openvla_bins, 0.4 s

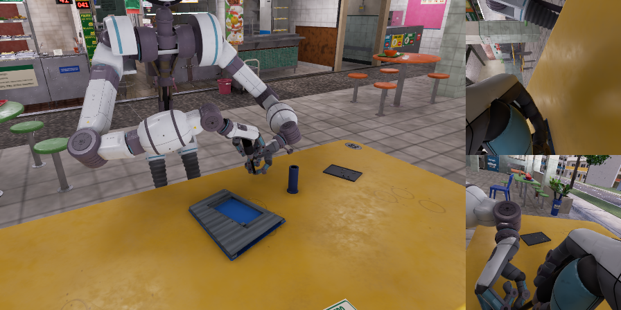R 71 -15 1297, 17 69 71, 98 -16 -9, 24, tips 19 31 152, 33 73 154, 8 77 154. L 96 82 1384, -27 83 -49, 94 12 -32, 0, tips 24 -50 133, 28 -66 135, 9 -55 81. Base. Camera 1458, -3 -91 -42

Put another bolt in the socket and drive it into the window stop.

127 125 125 128 128 128 19 128 128 128 128 128 128 128 128 128 128 128 128 128 128 128 0 128 128 128 128 128 128 128 128 128 128 128 128
